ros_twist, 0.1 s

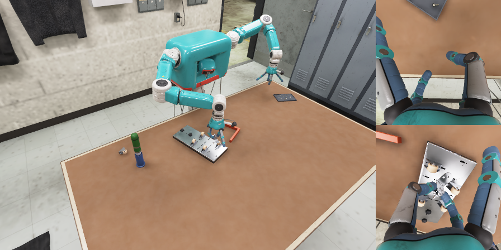R 510 -310 105, 1 0 -100, -26 -97 0, 14, tips 0 -13 123, 87 0 116, 0 15 123, -86 0 116. L 318 465 92, 1 0 -100, 66 -76 1, 42, tips 0 28 124, 96 0 108, 0 -28 123, -92 0 112. Base. Camera 1069 -955 895, -59 48 -65, 63 78 0

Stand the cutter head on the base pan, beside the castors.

right_twist: {linear: {x: 0.099, y: -0.137, z: -0.024}, angular: {x: 0.00, y: 0.02, z: 0.83}}
right_gripper: {position: 0.000}
right_thumb: {thumb_x: 0.000, thumb_y: 0.000, thumb_z: 0.000}
right_index: {index_x: 0.000, index_y: 0.000, index_z: 0.000}
right_middle: {middle_x: 0.000, middle_y: 0.000, middle_z: 0.000}
right_ring: {ring_x: 0.000, ring_y: 0.000, ring_z: 0.000}
left_twist: {linear: {x: -0.004, y: 0.003, z: 0.001}, angular: {x: 0.00, y: 0.00, z: 0.00}}
left_gripper: {position: 0.042}
left_thumb: {thumb_x: 0.000, thumb_y: 0.000, thumb_z: 0.000}
left_index: {index_x: 0.000, index_y: 0.000, index_z: 0.000}
left_middle: {middle_x: 0.000, middle_y: 0.000, middle_z: 0.000}
left_ring: {ring_x: 0.000, ring_y: 0.000, ring_z: 0.000}
cmd_vel: {linear: {x: 0.000, y: 0.000}, angular: {z: 0.00}}
